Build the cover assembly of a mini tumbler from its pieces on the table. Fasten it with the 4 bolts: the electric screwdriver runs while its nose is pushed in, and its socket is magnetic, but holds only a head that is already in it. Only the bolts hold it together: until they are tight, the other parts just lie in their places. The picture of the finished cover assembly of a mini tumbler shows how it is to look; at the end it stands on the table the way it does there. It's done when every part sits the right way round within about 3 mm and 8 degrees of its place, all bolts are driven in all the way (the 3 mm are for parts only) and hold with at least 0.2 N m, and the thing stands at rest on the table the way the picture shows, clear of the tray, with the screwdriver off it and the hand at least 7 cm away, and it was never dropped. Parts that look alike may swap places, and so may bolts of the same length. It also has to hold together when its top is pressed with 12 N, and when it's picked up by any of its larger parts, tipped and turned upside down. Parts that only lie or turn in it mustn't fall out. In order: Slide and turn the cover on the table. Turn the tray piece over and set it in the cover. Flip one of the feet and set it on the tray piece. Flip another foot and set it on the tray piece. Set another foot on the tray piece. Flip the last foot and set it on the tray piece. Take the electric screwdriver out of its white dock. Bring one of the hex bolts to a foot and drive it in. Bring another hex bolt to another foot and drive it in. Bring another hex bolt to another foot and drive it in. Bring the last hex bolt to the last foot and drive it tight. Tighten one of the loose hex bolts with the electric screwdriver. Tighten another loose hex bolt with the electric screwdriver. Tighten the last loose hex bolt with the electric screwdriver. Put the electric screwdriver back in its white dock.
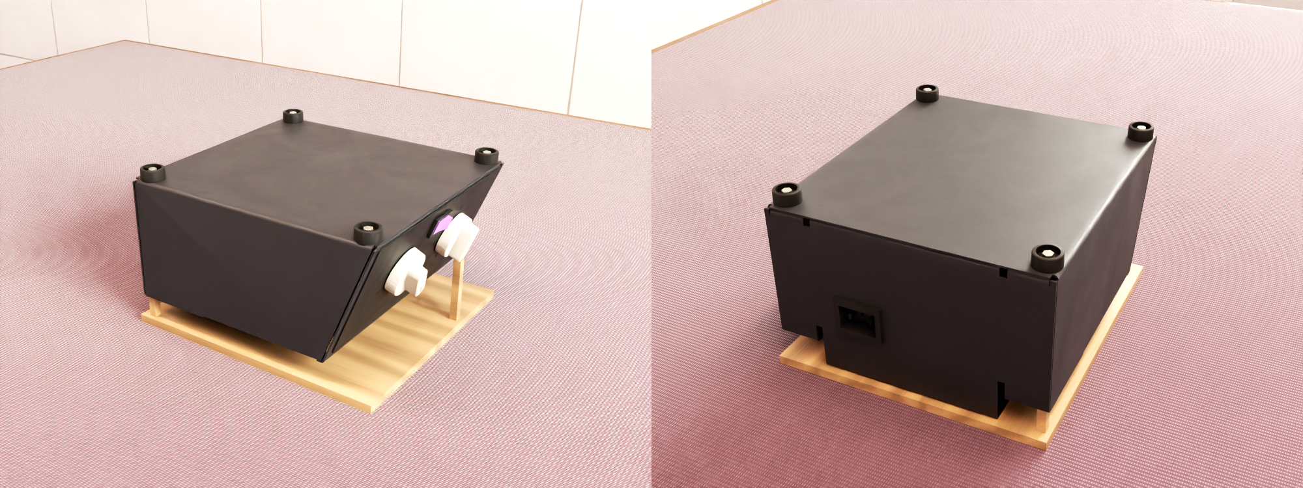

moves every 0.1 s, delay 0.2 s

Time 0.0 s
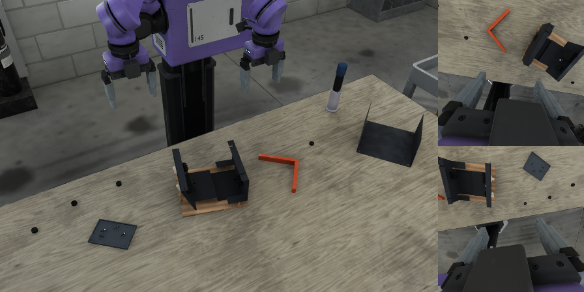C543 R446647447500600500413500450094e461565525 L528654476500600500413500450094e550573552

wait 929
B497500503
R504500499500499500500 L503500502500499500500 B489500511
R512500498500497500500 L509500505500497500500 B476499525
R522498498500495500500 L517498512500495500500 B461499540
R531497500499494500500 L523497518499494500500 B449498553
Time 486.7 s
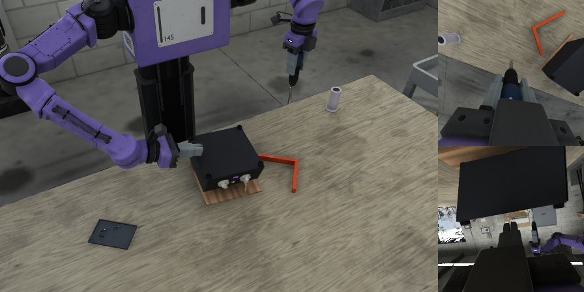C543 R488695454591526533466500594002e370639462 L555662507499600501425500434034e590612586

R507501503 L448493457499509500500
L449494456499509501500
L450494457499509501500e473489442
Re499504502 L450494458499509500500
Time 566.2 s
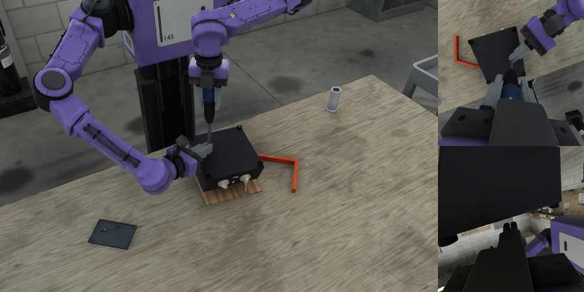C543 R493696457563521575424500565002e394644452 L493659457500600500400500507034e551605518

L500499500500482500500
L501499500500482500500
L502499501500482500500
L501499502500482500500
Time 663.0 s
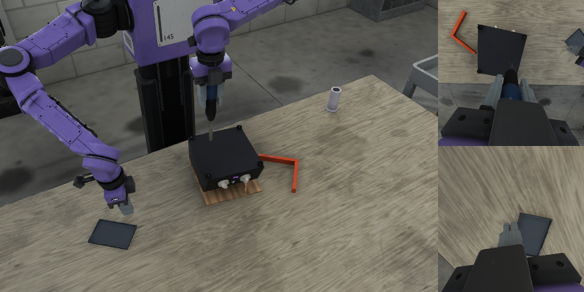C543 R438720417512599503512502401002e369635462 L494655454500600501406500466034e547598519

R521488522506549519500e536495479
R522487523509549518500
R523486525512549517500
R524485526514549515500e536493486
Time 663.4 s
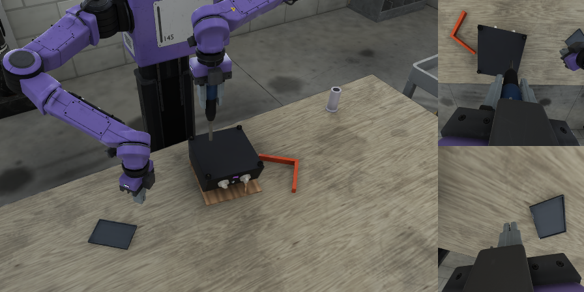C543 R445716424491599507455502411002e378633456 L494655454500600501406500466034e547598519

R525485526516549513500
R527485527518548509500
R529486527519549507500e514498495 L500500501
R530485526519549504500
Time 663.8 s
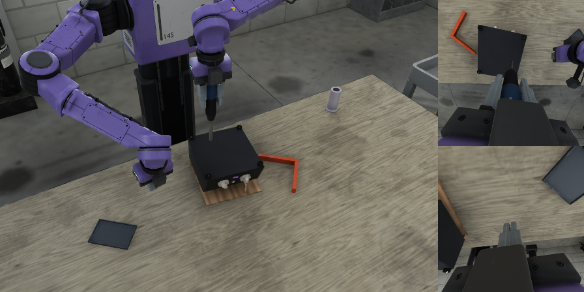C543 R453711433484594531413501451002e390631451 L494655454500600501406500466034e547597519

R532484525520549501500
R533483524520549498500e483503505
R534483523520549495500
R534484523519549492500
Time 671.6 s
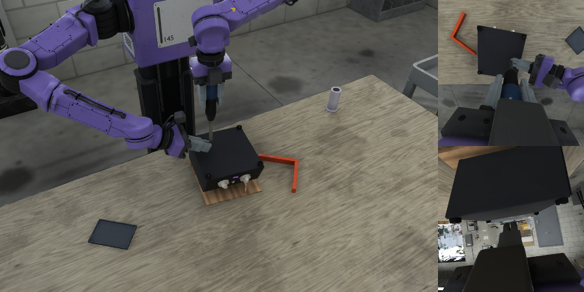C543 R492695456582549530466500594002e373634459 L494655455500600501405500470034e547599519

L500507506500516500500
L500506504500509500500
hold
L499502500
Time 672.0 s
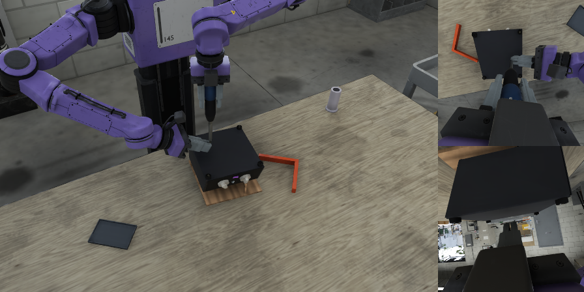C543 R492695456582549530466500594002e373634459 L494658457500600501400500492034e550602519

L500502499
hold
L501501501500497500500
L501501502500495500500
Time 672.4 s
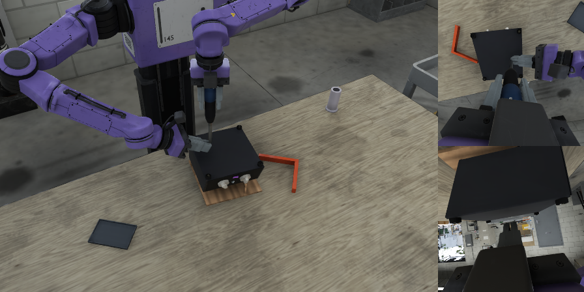C543 R492695456582549530466500594002e373634459 L494659457500600501400500494034e550603519

L501500503500493500500
L499500503500493500500
L498499502500493500500
L498500500500493500500
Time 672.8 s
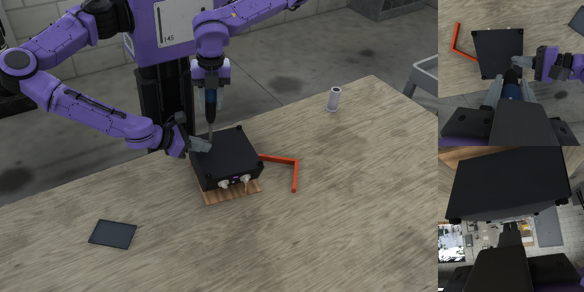C543 R492695456582550530466500594002e373634459 L494659457500600501401500488034e550602519

L499499499500493500500
L500500498500493500500
L501499499500493500500
L502500499500492500500
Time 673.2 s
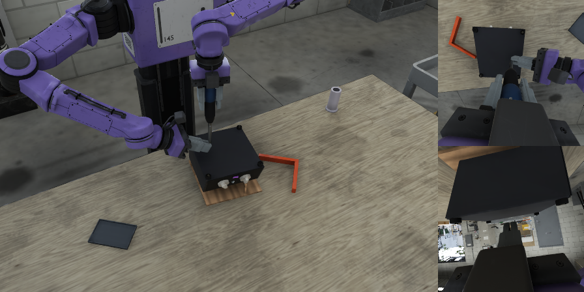C543 R492695456582550530466500594002e373634459 L493659457500600501402500479034e549601520

L502499501500492500500
hold
L501500502499502499500e502503500
L500501502500509499500
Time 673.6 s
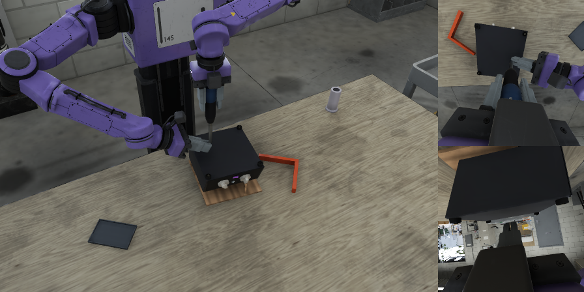C543 R492695456582549530466500594002e373634459 L494659457499600501405500470034e549600520

L499501501500513499500
L499500500500513499500
L499500500500513500500
L499499500500513500500
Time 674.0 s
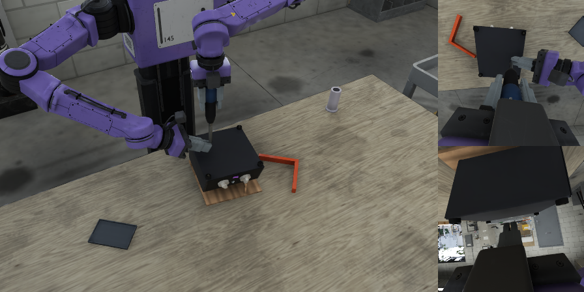C543 R493695456582550530466500594002e373634459 L494659457500600500402500479034e550601520

L500499499500514500500
L501498500500514500500e502507497
R500499501500500500490 L501498500500514500500
L501498501500513500500
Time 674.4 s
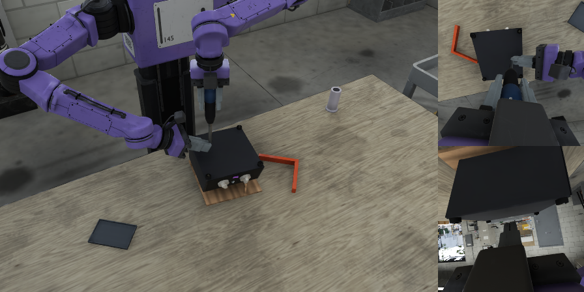C543 R492695456582549530466500594000e373634459 L493660457500600500400500496034e550602519

R500500501 L500499501500513500500
L499500501499510500500
L499500501500501500500
L500500501500494500500
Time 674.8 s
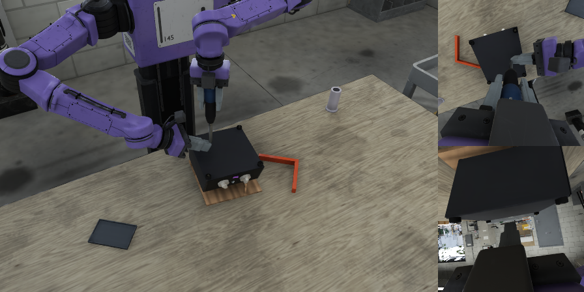C543 R492695456582549530466500594000e373634459 L494659457500600500401500512034e551605519

hold
L500499501
hold
hold
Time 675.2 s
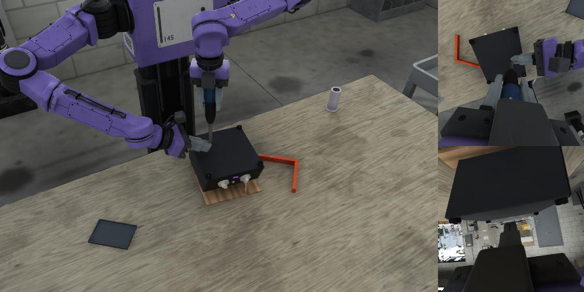C543 R492695456582549530466500594000e373634459 L494660457500600500400500508034e551604519

hold
hold
hold
hold
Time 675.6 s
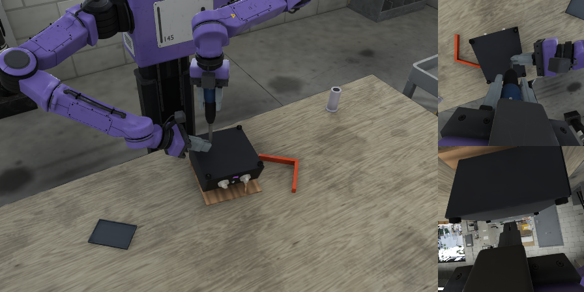C543 R492695456582549530466500594001e373634459 L494660457500600500400500508034e550604519

hold
R500499500500500500504
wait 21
R500500500500500500518
hold
L500499500
hold
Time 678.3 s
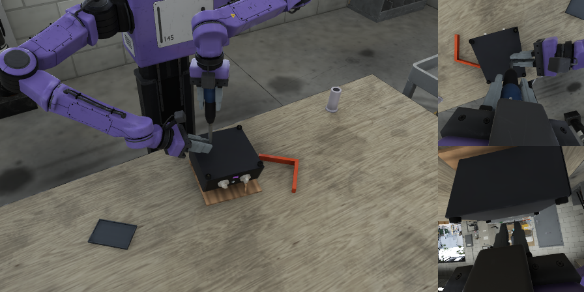C543 R492695456582550530466500594020e373634459 L494660457500600500400500508034e551604519

R500500501
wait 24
R499500500
R496500499
R491499497500500499500 L501498500
R483497494 L501496500
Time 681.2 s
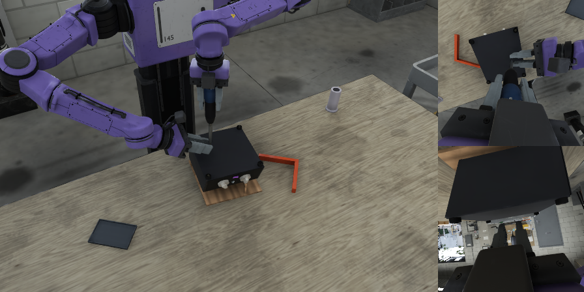C543 R492695456582550530466500594020e373634459 L494660457500600500400500508034e550604519

R475493491501500497500 L504495499500499500500
R467487488501500496500 L511496497500496500500
R462482487502500493500 L522499494500492500500e510503504
R461478486503500492500 L536503490500488500500
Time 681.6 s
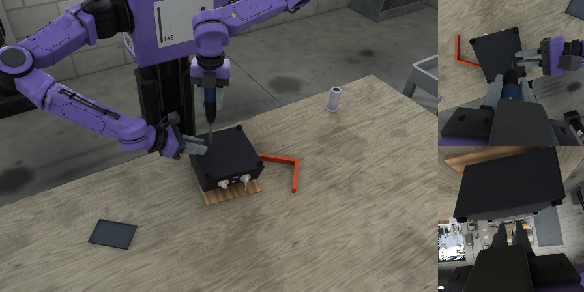C543 R488694454582549530466500594020e369634462 L494659457500600500400500508034e550604519

R465478488503500492500 L549506487500484500500
R473481490502500494500 L559508483500481500500e520507510
R482487493501499496500 L562509482500480500500
R490493496501499498500 L559509484500481500500
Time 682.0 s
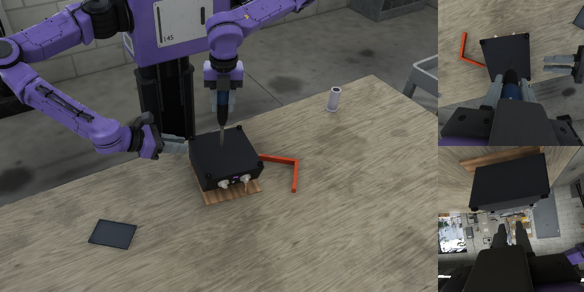C543 R474688450586541531466500594020e360632470 L504660454500600500400500495034e555605521

R496497498 L551508487500484500500
L538505491500488499500e509506504
L524503494500492499500
L512500497
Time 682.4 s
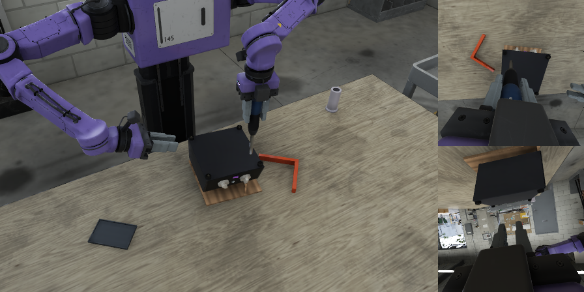C543 R469684447587537532466500594020e357632473 L525663448499600501404500473034e561607524

hold
hold
hold
hold
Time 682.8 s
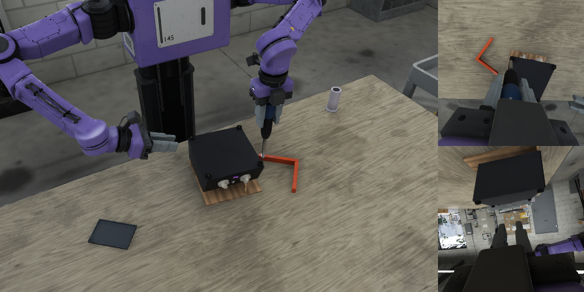C543 R469684447587537532466500594020e357632473 L531664447500600501406500466034e562608525

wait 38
L499501500
L498503500
L497505500
L497506500
L497506500499500501500
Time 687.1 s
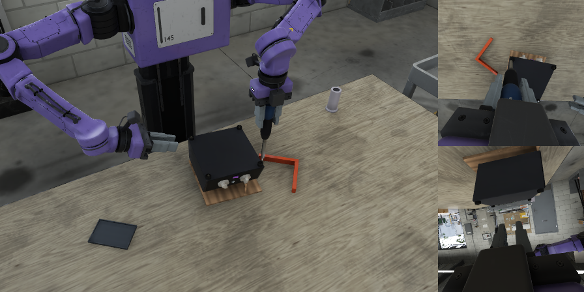C543 R470684447587537532466500594020e357632473 L531665447500600501406501466034e562609524

L498505500
L499504501
L500504501500500500500
L499504501
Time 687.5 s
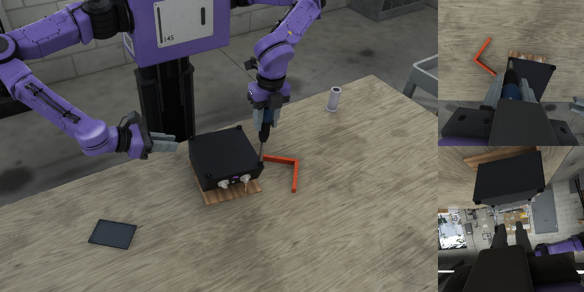C543 R469684447587537532466500594020e357632473 L530667446499600500406499466034e562610524

hold
hold
L500500501
hold
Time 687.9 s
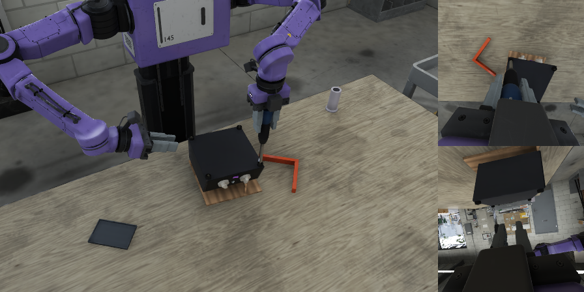C543 R469684447587537532466500594020e357632473 L530669446500600500406500466034e562610524

hold
hold
hold
hold
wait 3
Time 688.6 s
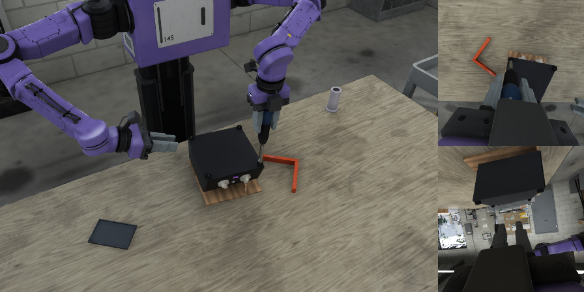C543 R469684447587537532466500594020e357632473 L530669447500600500406500466034e562610524

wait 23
R498500500499499502500 L500498500
R495500498498497505500 L501498500
R489498497495492511500
R483497495491488518500 L501500499
R476495492487484525500
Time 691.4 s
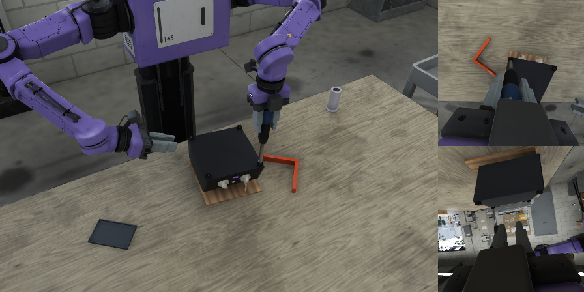C543 R469684447585540533464500593020e357632473 L530669447500600500406500466034e562610524

R470495488483481530500 L501501500
R465494485480479533500
R463493484477477533500 L500500502
R462491482474477532500e511490489
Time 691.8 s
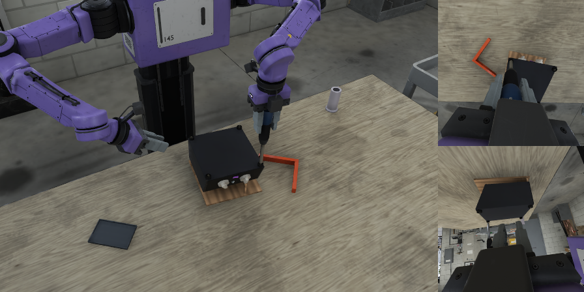C543 R460683444563567539446502584020e358629471 L530669446500600500406500466034e562610524

R462489480472477530500 L499500501
R464488480472479527500 L499500500
R468488482474480523500 L499500499
R475491486479484518500 L500501499
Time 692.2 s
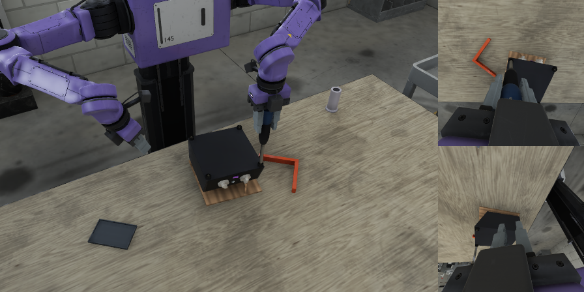C543 R447680438524594525425502566020e362625467 L530669446500600500406500466034e563611524

R482494490484488512500 L500502501
R489496494490493507500 L500503501
L501505501
L501506500
